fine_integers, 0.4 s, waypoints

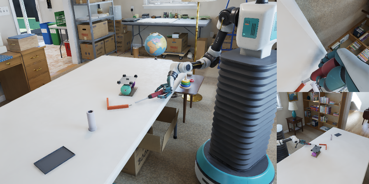R 496 -315 47, 92 -28 -27, 7 80 -59, 22, tips 15 30 124, 24 66 125, 6 69 125, -10 43 56, -22 42 50. Base. Camera 1350 684 682, -52 -74 -43, -81 59 -4
49635,-31527,4671,-3435,18687,-6660,2242,1513,2978,12391,2372,6578,12524,641,6862,12516,-1011,4308,5592,-2169,4203,5047,0,0,0

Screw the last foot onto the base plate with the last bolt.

50203,-31746,3682,-3359,18603,-6618,778,1570,4767,11852,2225,5595,12222,590,5797,12139,-1028,4330,5582,-2095,4117,5111,-21,-14,0
